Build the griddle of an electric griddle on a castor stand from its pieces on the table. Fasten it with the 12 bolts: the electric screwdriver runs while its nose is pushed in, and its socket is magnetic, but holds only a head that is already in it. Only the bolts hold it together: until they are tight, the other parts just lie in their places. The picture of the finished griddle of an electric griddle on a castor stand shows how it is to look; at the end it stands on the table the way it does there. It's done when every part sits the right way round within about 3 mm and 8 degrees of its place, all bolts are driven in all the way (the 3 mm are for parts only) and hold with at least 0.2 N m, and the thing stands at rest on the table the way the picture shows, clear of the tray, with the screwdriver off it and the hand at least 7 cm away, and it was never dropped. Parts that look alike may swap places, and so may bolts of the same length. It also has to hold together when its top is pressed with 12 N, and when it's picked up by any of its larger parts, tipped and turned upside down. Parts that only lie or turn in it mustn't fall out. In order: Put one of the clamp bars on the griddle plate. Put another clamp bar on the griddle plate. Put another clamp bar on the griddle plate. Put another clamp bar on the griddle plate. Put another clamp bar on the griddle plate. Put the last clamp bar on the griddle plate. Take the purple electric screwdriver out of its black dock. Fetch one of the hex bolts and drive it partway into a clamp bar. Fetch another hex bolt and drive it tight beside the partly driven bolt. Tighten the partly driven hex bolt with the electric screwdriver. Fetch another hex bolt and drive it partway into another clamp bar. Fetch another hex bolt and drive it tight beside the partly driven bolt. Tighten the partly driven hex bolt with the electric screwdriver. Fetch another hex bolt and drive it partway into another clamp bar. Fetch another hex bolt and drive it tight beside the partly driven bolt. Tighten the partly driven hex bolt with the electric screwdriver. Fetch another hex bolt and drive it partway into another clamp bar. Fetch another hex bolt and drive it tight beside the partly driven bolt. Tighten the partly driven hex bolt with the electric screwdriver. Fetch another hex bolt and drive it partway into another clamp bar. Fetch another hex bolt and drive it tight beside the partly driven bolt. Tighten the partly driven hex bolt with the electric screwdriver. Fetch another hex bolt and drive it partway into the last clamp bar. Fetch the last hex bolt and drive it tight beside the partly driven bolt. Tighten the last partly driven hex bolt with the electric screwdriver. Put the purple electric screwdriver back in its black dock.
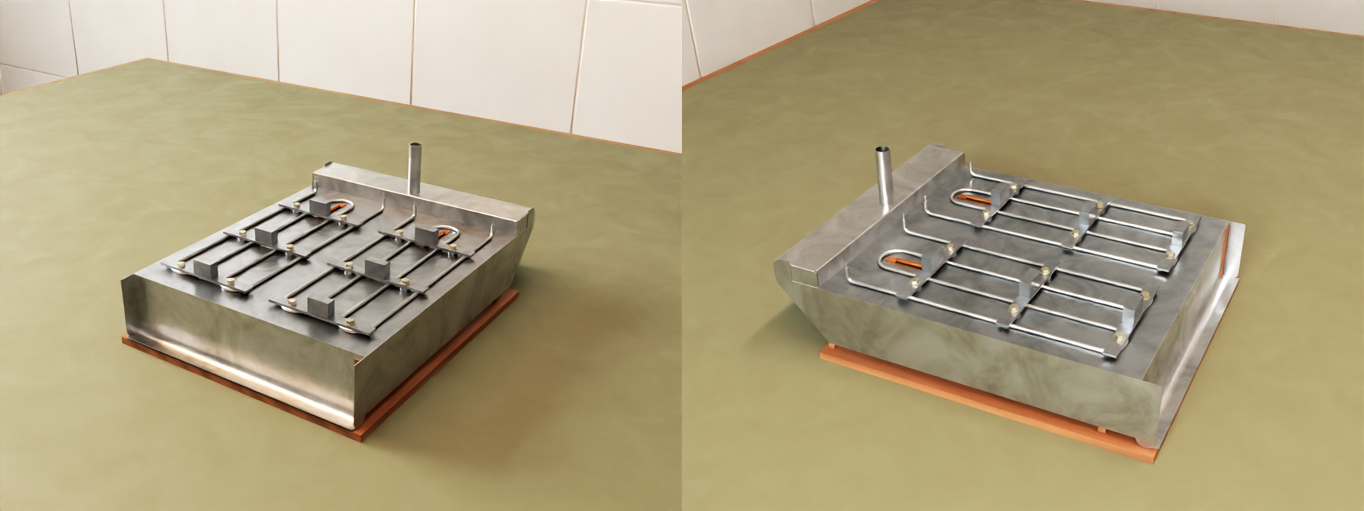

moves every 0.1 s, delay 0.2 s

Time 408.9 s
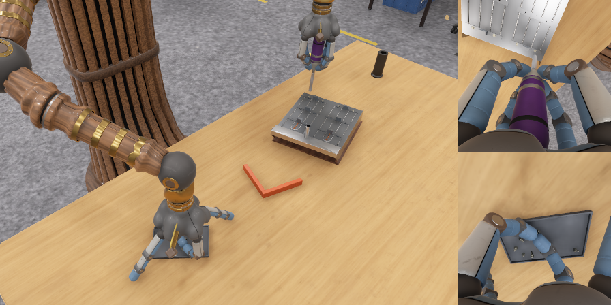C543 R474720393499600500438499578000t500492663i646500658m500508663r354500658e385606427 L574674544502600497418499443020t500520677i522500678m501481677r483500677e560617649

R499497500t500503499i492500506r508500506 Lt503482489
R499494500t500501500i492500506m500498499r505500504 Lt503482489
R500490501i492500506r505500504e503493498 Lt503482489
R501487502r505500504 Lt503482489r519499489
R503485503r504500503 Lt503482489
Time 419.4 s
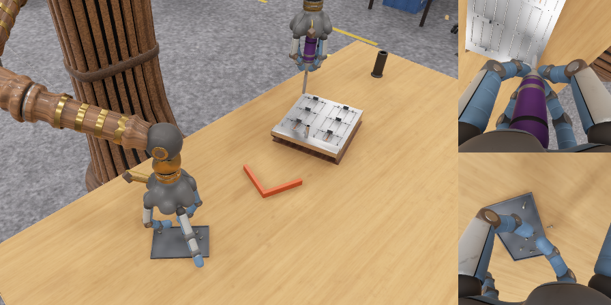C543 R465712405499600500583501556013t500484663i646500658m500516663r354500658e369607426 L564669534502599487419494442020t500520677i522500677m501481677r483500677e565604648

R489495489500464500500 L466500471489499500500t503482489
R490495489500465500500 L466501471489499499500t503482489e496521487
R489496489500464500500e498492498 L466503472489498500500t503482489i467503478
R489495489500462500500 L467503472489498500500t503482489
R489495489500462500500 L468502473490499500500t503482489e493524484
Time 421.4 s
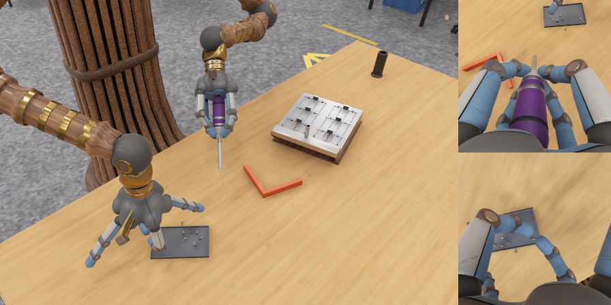C543 R453706391499600500445499583013t500484663i646500658m500516663r354500658e362595424 L492687466506563423426451455019t500520677i522500677m501481677r483500677e534661614

L470521472489499500500t503482489e460524490
L471521474490499500500t503482489r519499489e455524492
L473520477491500501500t503482489m502523485e445526497
L477519482492500500500t503482489
L483516488494500500500t503482489e454517500
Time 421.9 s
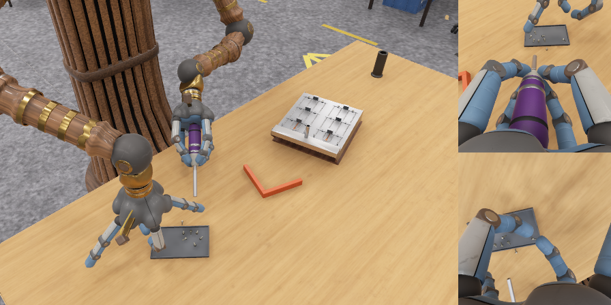C543 R453706391499600500445499583013t500484663i646500658m500516663r354500658e362595424 L475699449506548413427442463019t500520677i522500677m501481677r483500677e512675608

L489514493496500500500t503482489e460513502
L495510498t503482489
L499505501t503482489e485504501
L501501502t503483489
Lt503483489
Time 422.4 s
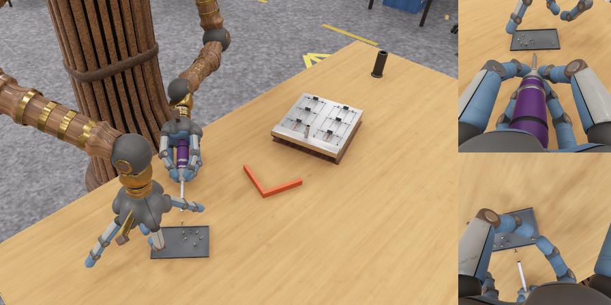C543 R453706391499600500445499583013t500484663i646500658m500516663r354500658e362595424 L468706444506541409427439468019t500520677i521500677m500481677r483500677e490683609

Lt503483489
Lt503483489
Lt503483489
Lt503483489
Lt503483490
Lt503483490
Lt503483490
Lt503483489
Lt503483489m503523485
Lt503483489
Lt503483490
Lt503483490
Lt503483490
Lt503483490i467502477
Lt503483490
Lt503483490
L500499501500499502500t503483490
L500499500500497505500t503483490e484503499
L499499499500495509500t503483490
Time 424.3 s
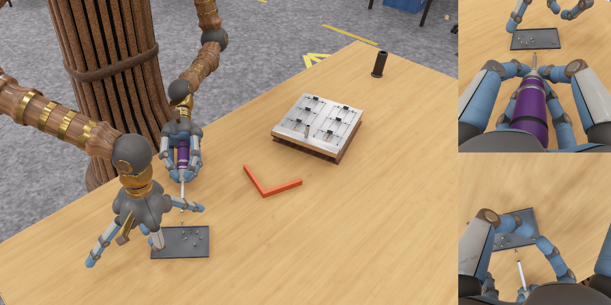C543 R453706391499600500445499583013t500484663i646500658m500516663r354500658e362595424 L468706444506541409428439468019t500520677i521500677m500481677r483500677e488684610

L499500498500493513500t503483490
L499500498500492515500t503483490
L499500498499492515500t503483490
L500500498499492514500t503483490
L500500499500493512500t503483490
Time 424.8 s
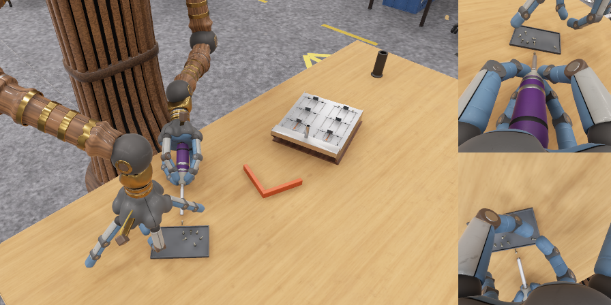C543 R453706391499600500445499583013t500484663i646500658m500516663r354500658e363595424 L468707442507542410447425461019t500520677i521500677m501481677r483500677e477686609

L499500499500495508500t503483490
L500501499500497504500t503483490
L499501500500499502500t503483489
L499500500t503483490
L499500500t503483490
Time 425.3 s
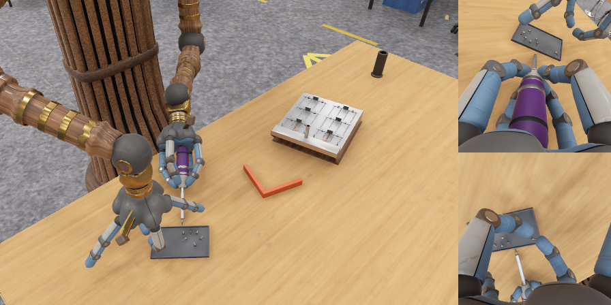C543 R453706391499600500445499583013t500484663i646500658m500516663r354500658e363595424 L468708439508543410464417457019t500520677i521500677m501481677r483500677e465687607

L500500500t503483490
L500500500t503483489
L500500500t503483490
L500499500t503483489
L500499500t503483489
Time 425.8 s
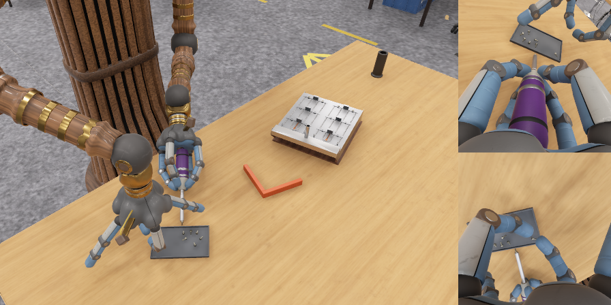C543 R453706391499600500445499583013t500484663i646500658m500516663r354500658e363595424 L468709438508542410464417458019t500520677i521500677m501481677r483500677e458687606

L500499499t503483490
L500499499t503483490
L500499500t503483490
L500499501t503483490
L500499501t503483490
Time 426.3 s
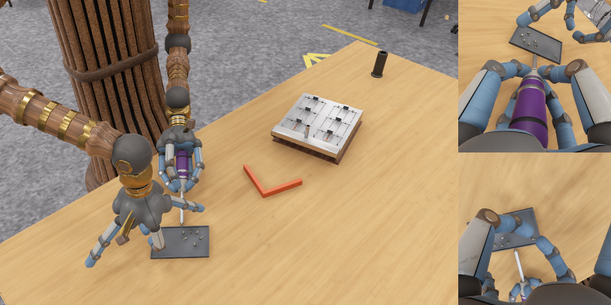C543 R453706391499600500445499583013t500484663i646500658m500516663r354500658e363595424 L468709436508542410464417458019t500520677i521500677m501481677r483500677e452686604

L500499500t503483490
Lt503483490
L499499501t503483490
L499500501501502496500t503483490
L499500501501505490500t503483490
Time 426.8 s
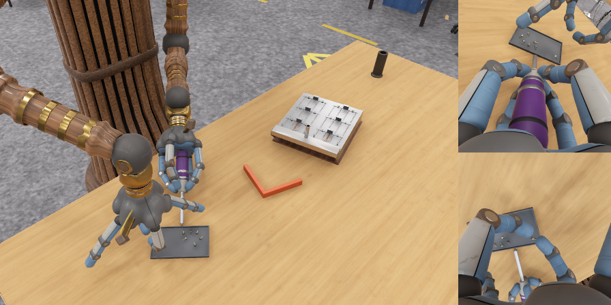C543 R453706391499600500445499583013t500484663i646500658m500516663r354500658e363595424 L468709436508543410464417458019t500520677i521500677m501481677r483500677e450686603

L500500501501502495500t503483490
L500499501500497506500t503483490
L500499500500494512500t503483490e475496492
L499499500501493514500t503483490e464494489
L499499501501497506500t503483490e475495492
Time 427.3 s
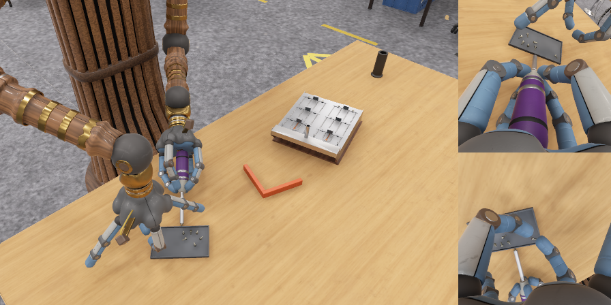C543 R453706391499600500445499583013t500484663i646500658m500516663r354500658e363595424 L468709435508543410463417458019t500520677i521500677m501481677r483500677e450686603

L499500502500502494500t503483490i468502478
L499500502500504492500t503483490
L499499503t503483490
L499497505t503483490
L499494506t503483490m502524485e496500502
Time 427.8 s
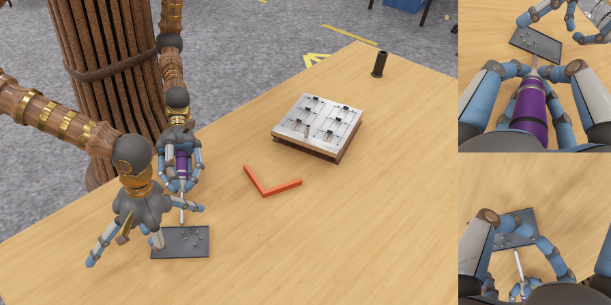C543 R453706391499600500445499583013t500484663i646500658m500516663r354500658e363595424 L468708436508543410464417457019t500520677i521500677m501481677r483500677e444685602

L499493509t503483490e494500503
L499494511t503483490e494500506
L500495512t503483490
L500495512t503483490i467503478
L499496510t503483490
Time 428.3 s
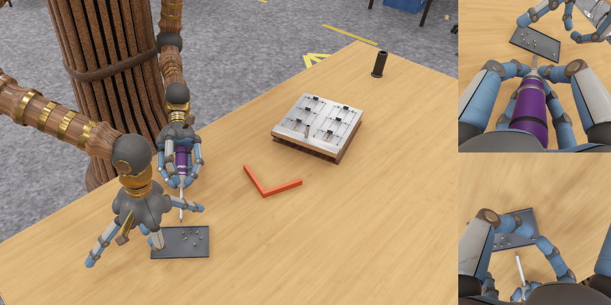C543 R452706391499600500445499583013t500484663i646500658m500516663r354500658e363595424 L467707439508543410464417457019t500520677i521500677m501481677r483500677e443685604

L499497507t503483490
L500498505t503483490
Lt503483490
Lt503483490
Lt503483490
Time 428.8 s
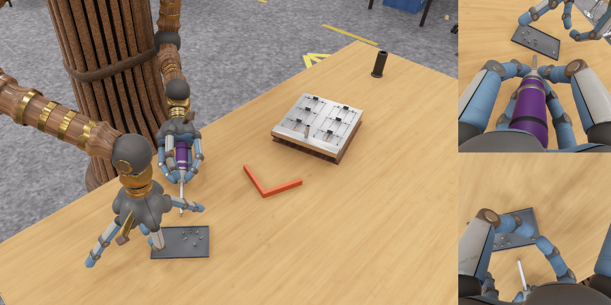C543 R453706391499600500445499583013t500484663i646500658m500516663r354500658e363595424 L467706442508543410464417457019t500520677i521500677m501481677r483500677e441685607

Lt503483490
Lt503483490
Lt503483490
Lt503483490
Lt503483490
Lt503483490
Lt503483490
Lt503483490
Lt503483490
Lt503483490
Lt503483490
Lt503483490
Lt503483490
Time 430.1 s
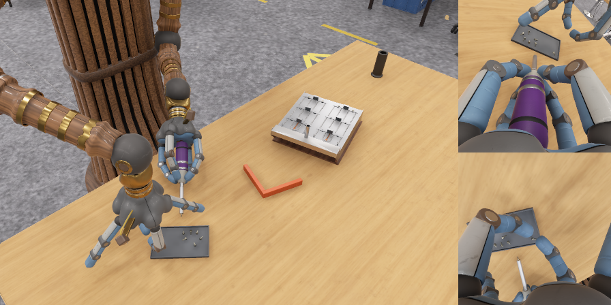C543 R453706391499600500445499583013t500484663i646500658m500516663r354500658e363595424 L467706442508543410464417457019t500520677i521500677m501481677r483500677e441685607

Lt503483490
Lt503483490
Lt503483490
Lt503483490
Lt503483490
Lt503483490
Lt503483490
Lt503483490i468502478
Lt503483490
Lt503483490
Lt503483490
Lt503483490
Lt503483490
Lt503483490
Lt503483490
Lt503483490
Lt503483490
Lt503483490
Lt503483490
Lt503483490
Lt503483490
Lt503483490
Lt503483490
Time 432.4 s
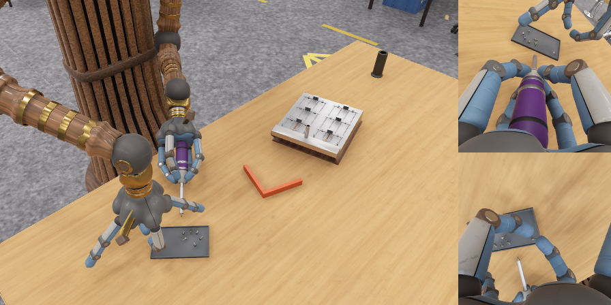C543 R453706391499600500445499583013t500484663i646500658m500516663r354500658e363595424 L467706442508543410464417457019t500520677i521500677m501481677r483500677e441685607

Lt503483490
Lt503483490m503524484r519498488
Lt503483490
Lt503483490
Lt503483490
Lt503483490
Lt503483490
Lt503483490
Lt503483490
Lt503483490
Lt503483490
Lt503483490
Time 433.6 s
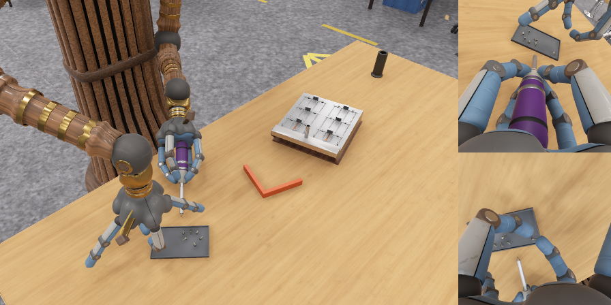C543 R453706391499600500445499583013t500484663i646500658m500516663r354500658e363595424 L467706442508543410464417457019t500520677i521500677m501481677r483500677e441685607

Lt503483490
Lt503483490
Lt503483490
Lt503483490
Lt503483490
Lt503483490
L501498503t503483490
R500499502500504500500 L505496505502500499500t503483490
R502500502500509500500 L511494508503501498500t503483490
R505501502499517500500e506503500 L521490513506502497500t503483490
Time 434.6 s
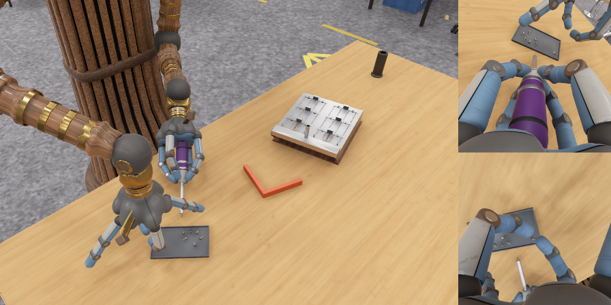C543 R453706391499600500446499584013t500484663i646500658m500516663r354500658e363595424 L468705442508543410464417457019t500520677i521500677m501481677r483500677e441685608

R507501503499524500500 L529486518508502497500t503483490
R508501504500527500500 L535481522510502496500t503483490
R508501504500529500500e508506501 L537479524511503496500t503483490
R507501503500531500500 L538478524511503496500t503483490m502525484
R508501503500532500500 L538477524511504496500t503483490
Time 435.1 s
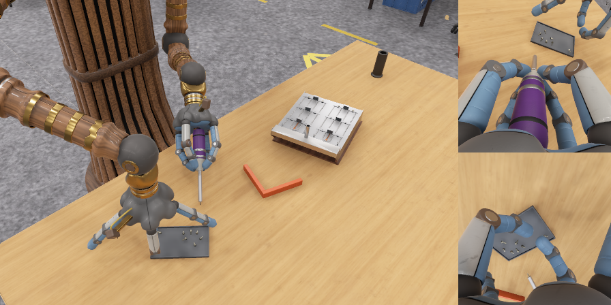C543 R456708392499600500483500599013t500484663i646500658m500516663r354500658e365597424 L482699450508554417457426448019t500520677i521500677m501481677r483500677e449687607

R509501504499531500500e509506501 L538476524511504496500t503483490
R509501504499530500500 L540474525511504497500t503483490i467502478
R508501504500530500500e509505501 L539473525511504497500t503483490
R507501504500530500500 L538472524511504497500t503483490
R508501503500531500500 L538472525511504497500t503483490i468502478
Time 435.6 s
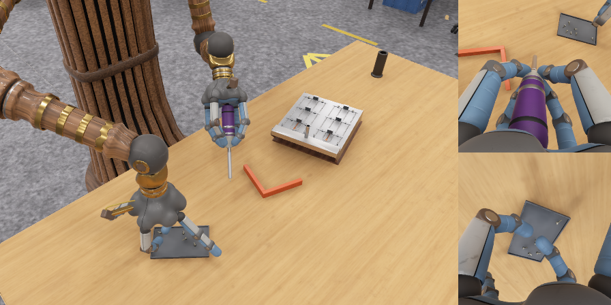C543 R461709393499600500542500591013t500484663i646500658m500516663r354500658e368600425 L503687463508569428449441438019t500520677i521500677m501481677r483500677e480685606

R509502504500531500500e510508502 L538472525511505497500t503483490e558476494
R508502504499531500500 L539475524511505497500t503483490
R508501503499530500500 L540476524512505497500t503483490e553472494
R508501503500531500500 L539477523512505498500t503483490r519499489e551471495
R508501504500532500500 L539477522511505498500t503483490i467502478
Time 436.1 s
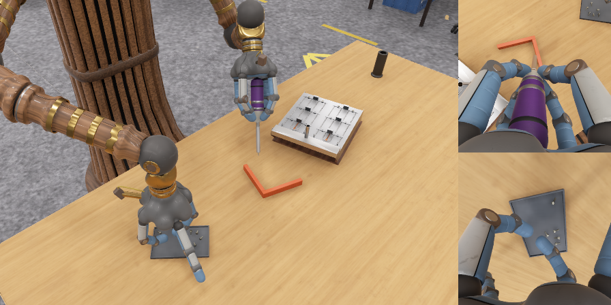C543 R465710394499600500586501552013t500484663i646500658m500516663r354500658e372603425 L523674475507581442440457433019t500520677i521500677m501481677r483500677e510675604

R508502505500531500500e510507502 L540479523511505498500t503483490e543470497
R507502504500529500500 L539481523511505498500t503483490
R507501503499528500500 L538485522511505498500t503483490i468502478e534471499
R506501503499525500500 L537488522511505499500t503483490e538465506
R504500503500518500500 L538490523511505499500t503483490e546455515
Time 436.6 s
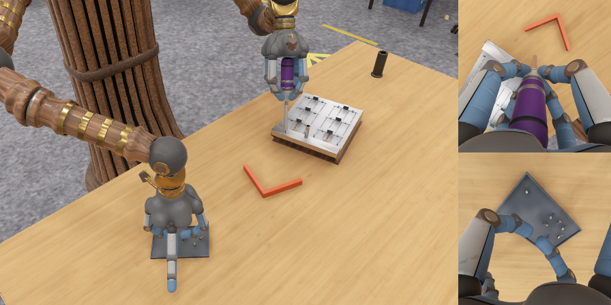C543 R470712395499600500600501495013t500484663i646500658m500516663r354500658e375607426 L545665487506591459432474432019t500520677i521500677m500481677r483500678e532661602

R503500503500510499500 L538492524511505499500t503483490e549447521
L538496524510505499500t503483490e545443523
R500499501500501500500 L538500523510505500500t503483490e535448520
L539505523510505500500t503483490e527453515
L538508523510505500500t503483490e519465509
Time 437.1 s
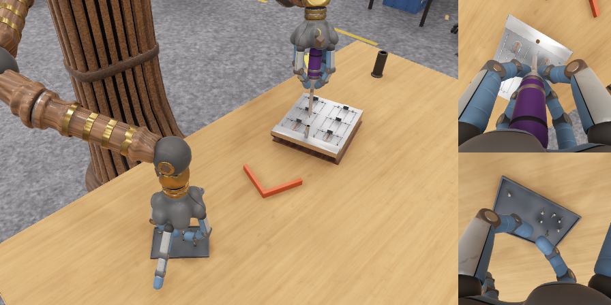C543 R472713396500600500596500472013t500484663i646500658m500516663r354500658e377609427 L565662499505597477424489435019t500520677i521500677m500481677r483500678e555637611

L536511522510505500500t503483490
L531513519509505500500t503483490
L522514515506504500500t503483490e502493498
L513513510504502500500t503483490
L505509505502501499500t503483490
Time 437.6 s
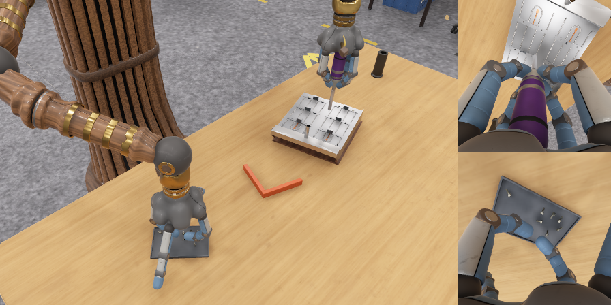C543 R472713396499600500596501471013t500484663i646500658m500516663r354500658e377609427 L585669511503600495419499442019t500520677i521500677m500481677r483500678e564621615

L500505501t503483490
L499501500t503483490
Lt503483490
Lt503483490
Lt503483489
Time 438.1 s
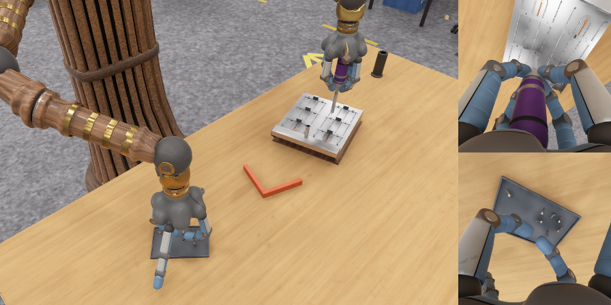C543 R472713396499600500596501471013t500484663i646500658m500516663r354500658e377609427 L587674512503600497418501443019t500520677i521500677m500481677r483500678e564621616

Lt503483489
Lt503483490
Lt503483490
Lt503483490
Lt503483490
Lt503483489
Lt503483489
Lt503483490
L499500500t503483490
L499503499t503483490
L498504499t503483490
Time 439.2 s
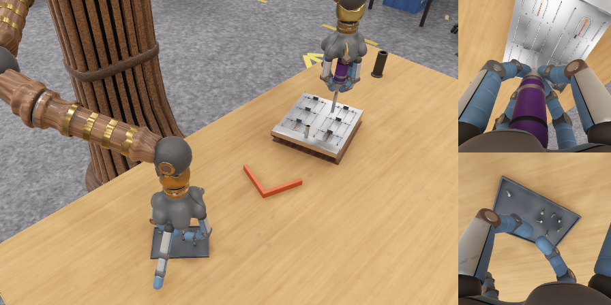C543 R472713396499600500596501471013t500484663i646500658m500516663r354500658e377609427 L587674512503600497418501443019t500520677i521500677m500481677r483500678e564621616

L498503500t503483489
L499501500t503483489
L500500501t503483489
Lt503483490
L499500501t503483490
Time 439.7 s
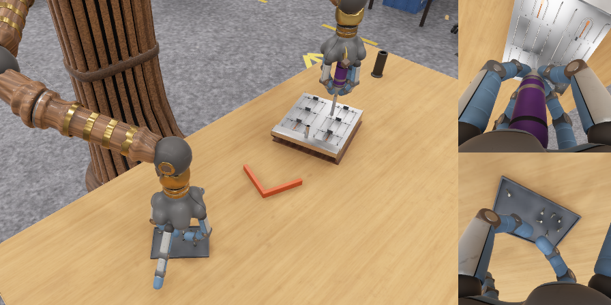C543 R472713396499600500596501471013t500484663i646500658m500516663r354500658e377609427 L587676512503600497418501443019t500520677i521500677m500481677r483500678e563622615

Lt503483490
Lt503483489
Lt503483489
L498498500t503483490
Lt503483490
L499498500t503483490
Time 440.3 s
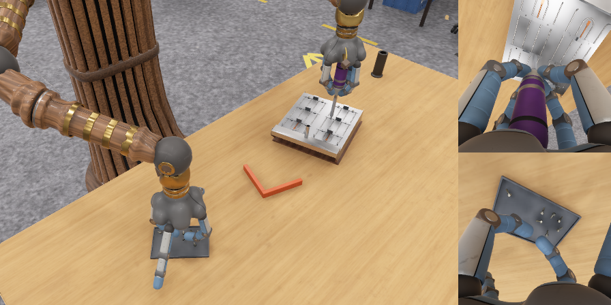C543 R472713396499600500596501471013t500484663i646500658m500516663r354500658e377609427 L587677512503600497418501443019t500520677i521500677m500481677r483500678e563623615

L500498501t503483489
Lt503483489
L499498502t503483489
Lt503483490
L498499501t503483490
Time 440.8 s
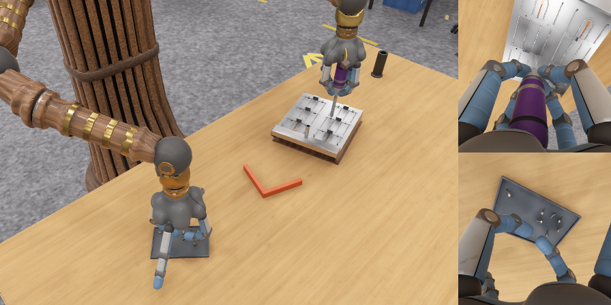C543 R472713396499600500596501471013t500484663i646500658m500516663r354500658e377609427 L587677512503600497418501443019t500520677i521500677m500481677r483500678e563623615

L498499500t503483490r519498488
L499498500t503483489
Lt503483489
Lt503483489
Lt503483489
Lt503483490
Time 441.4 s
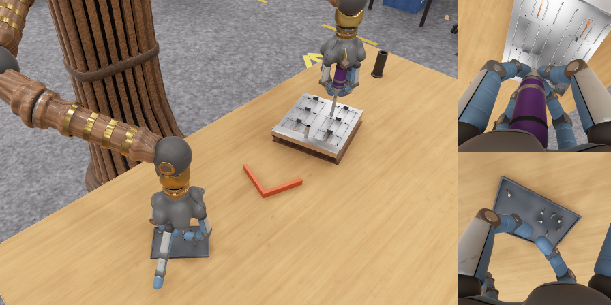C543 R472713396499600500596501471013t500484663i646500658m500516663r354500658e377609427 L587677512503600497418501443019t500520677i521500677m501481677r483500677e563623615

Lt503483490
Lt503483490
Lt503483489
L500499501t503483489
Lt503483489
L499500501t503483489e502498497
Lt503483489r519499488
Lt503483490
Lt503483490
Lt503483490
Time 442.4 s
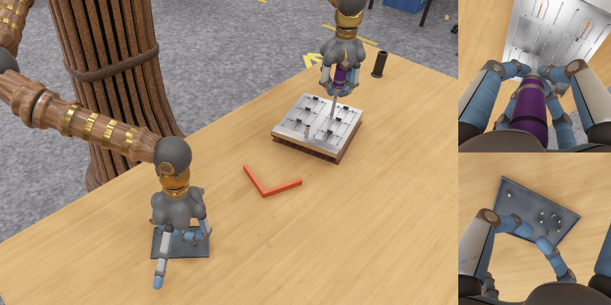C543 R472713396499600500596501471013t500484663i646500658m500516663r354500658e377609427 L587678512504600497418501443019t500520677i521500677m501481677r483500677e563623615

R499499501 L499499500t503483490
L500499500t503483490
L501499500t503483489
L501499501t503483490
L500500503t503483490i467502478
L498500503t503483490
L497500501t503483490i468502479
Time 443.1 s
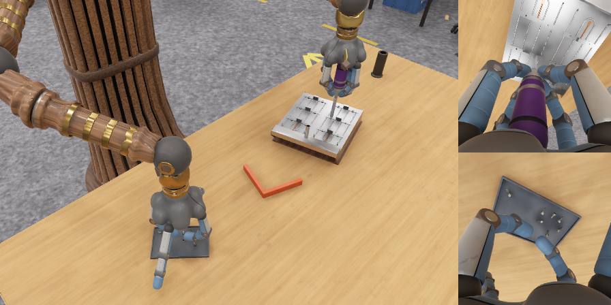C543 R472713396499600500596501471013t500484663i646500658m500516663r354500658e377609427 L587678512503600497418501443019t500520677i521500677m500481677r483500677e563622615

L498500499t503483489i469502479
Lt503483490
L500500499t503483490i467502478
L501501500t503483490
L501501501t503483490
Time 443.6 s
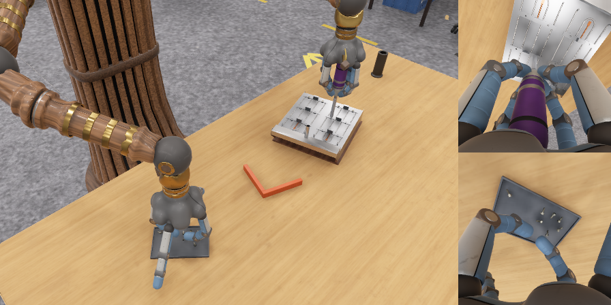C543 R472712396499600500596501471013t500484663i646500658m500516663r354500658e377609427 L587678512504600497418501443019t500520677i521500677m501481677r483500677e563623615

L500502502t503483490i469502479
L499503502t503483490
L498504501t503483490
L499504500t503483490
Lt503483490
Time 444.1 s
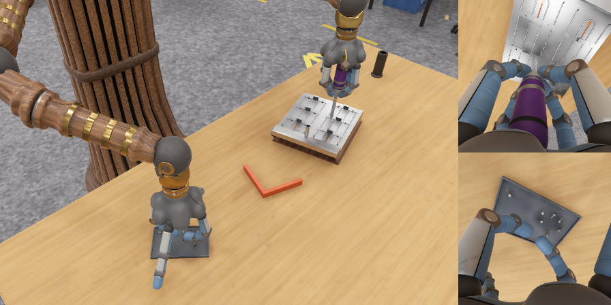C543 R472713396499600500596501471013t500484663i646500658m500516663r354500658e377609427 L587678512503600497418501443019t500520677i521500677m500481677r483500677e563623615

Lt503483490i468502478
L500502501t503483490
Lt503483490
L499502502t503483490r519498489
L498502501t503483490
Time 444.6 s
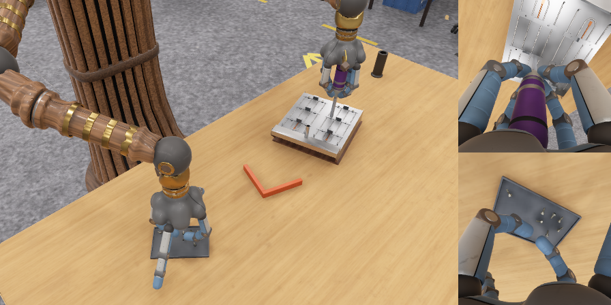C543 R472713396499600500596501471013t500484663i646500658m500516663r354500658e377609427 L587679512503600497418501443019t500520677i521500677m500482677r483500677e563623615

Lt503483489i469502479
Lt503483490
Lt503483490
Lt503483490i468502479
Lt503483490
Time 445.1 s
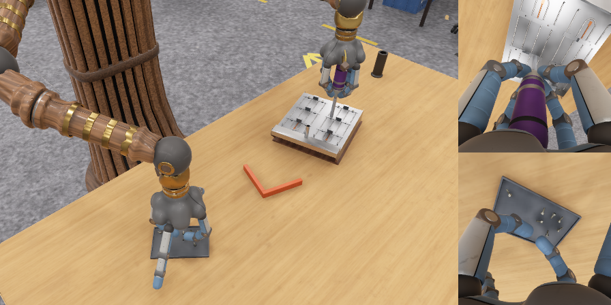C543 R472713396499600500596501471013t500484663i646500658m500516663r354500658e377609427 L587679512504600497418501443019t500520677i521500677m500481677r483500677e563623615

L499499501t503483490
L499497501t503483490
L499494501t503483489m503525483
L500491501t503483489i468502478
L500487503499500500500t503483490e503493500
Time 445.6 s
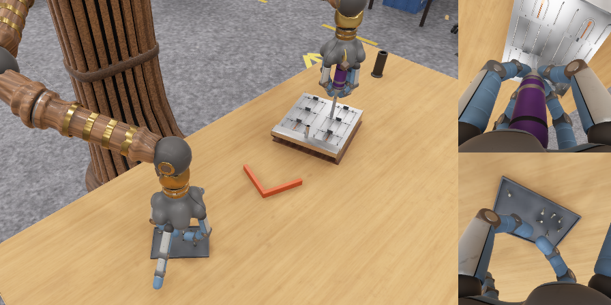C543 R472713396499600500596501471013t500484663i646500658m500516663r354500658e377609427 L587678512504600497418501443019t500520677i521500677m500481677r483500677e563623615

L500488506t503483490
L500491506t503483490
L500495504t503483489
L500497502t503483489i468501478
Lt503483490
